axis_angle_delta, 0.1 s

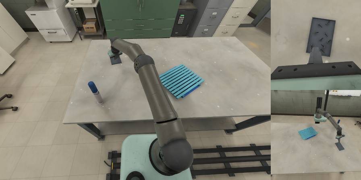R 790 320 55, 38 23 -90, 50 -86 -1, 0. Base. Camera 5 149 670, 57 -1 -82, -2 -100 0

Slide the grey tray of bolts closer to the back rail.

position: 0.0 0.1 -1.7
